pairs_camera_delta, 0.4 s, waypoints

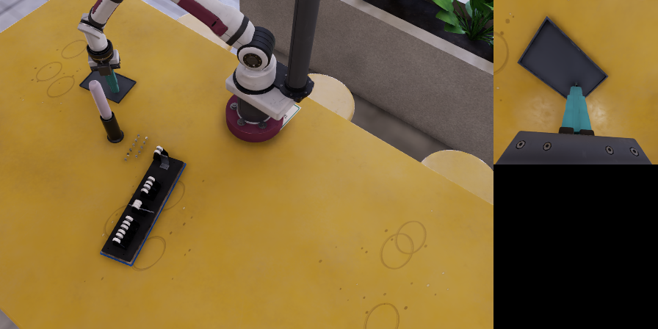R -402 -233 1416, 1 52 85, 99 -13 7, 0. Camera 1875, 0 -52 -85

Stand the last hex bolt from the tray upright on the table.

position x=-1 y=-9 z=-1 rotation rx=+0.1 ry=-0.2 rz=+0.1 grip=+14
